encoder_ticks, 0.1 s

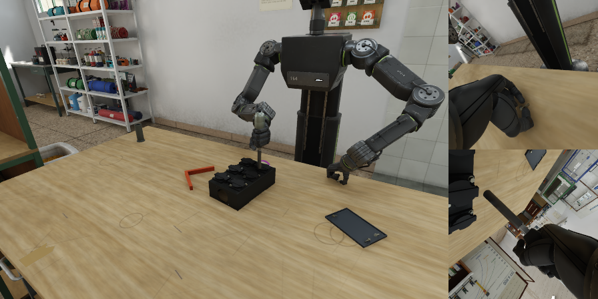R joints 35 14 -50 94 -13 -40 -47, 641 2 217, 96 -26 -12, 23 96 -18, 0, tips 30 53 86, 17 30 59, 4 26 62, -7 23 59, -18 23 58. L joints 43 55 -77 89 103 -70 -99, 363 244 -1, -6 4 -100, 52 85 0, 4, tips 15 -27 91, 15 -51 92, 6 -37 62, -8 -34 55, -18 -33 50. Torso joints 751. Base. Camera 1338 426 577, -72 -55 -42, -59 81 -5
2447,2203,1478,3115,1900,1591,1518,0,30,53,86,17,30,59,4,26,62,-7,23,59,-18,23,58,2543,2678,1176,3064,3220,1250,918,4,15,-27,91,15,-51,92,6,-37,62,-8,-34,55,-18,-33,50,751,0,0,2048

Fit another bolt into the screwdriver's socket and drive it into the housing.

2449,2204,1477,3116,1905,1587,1517,0,29,55,85,17,37,46,4,40,49,-9,38,45,-20,34,36,2539,2674,1175,3056,3219,1253,912,4,15,-27,91,15,-51,92,6,-37,63,-8,-34,55,-18,-33,50,751,0,0,2048
